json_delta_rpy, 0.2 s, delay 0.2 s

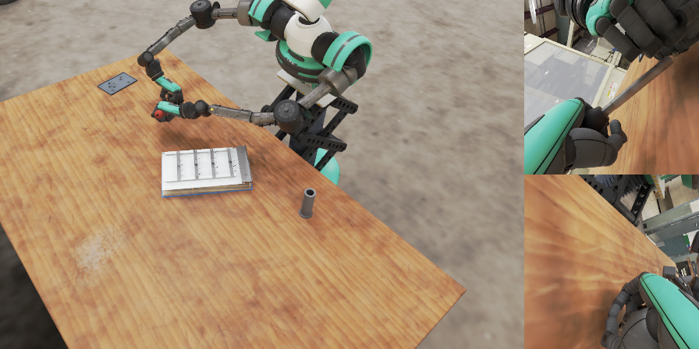R 513 -302 7, 29 29 -91, -71 70 0, 0, tips 18 40 106, 19 52 108, 6 44 66, -10 42 59, -22 41 53. L 638 -230 36, 64 -25 -73, -21 86 -47, 0, tips 35 -63 103, 20 -37 68, 5 -36 69, -9 -32 64, -22 -30 62. Base. Camera 1183 938 1115, -48 -48 -74, -75 66 6

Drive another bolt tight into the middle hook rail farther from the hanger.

{"right": {"middle": {"middle_x": 0.0, "middle_y": 1.0, "middle_z": -0.1}, "ring": {"ring_x": 0.4, "ring_y": 0.7, "ring_z": -1.4}}, "left": {"position": {"x": -1.7, "y": -2.1, "z": -2.7}}}
